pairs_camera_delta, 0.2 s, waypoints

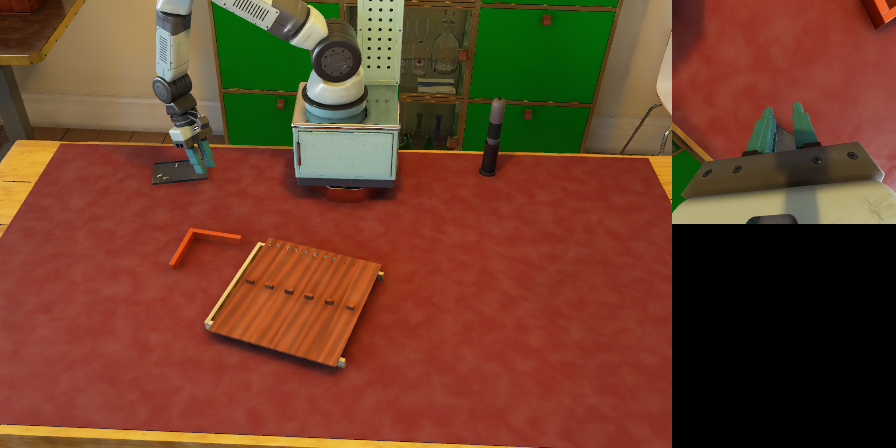R -342 -152 1834, 27 85 46, -59 52 -61, 26. Camera 1129, -1 -77 -64

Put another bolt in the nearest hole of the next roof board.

position x=-16 y=-22 z=+32 rotation rx=+2.6 ry=+9.9 rz=+12.2
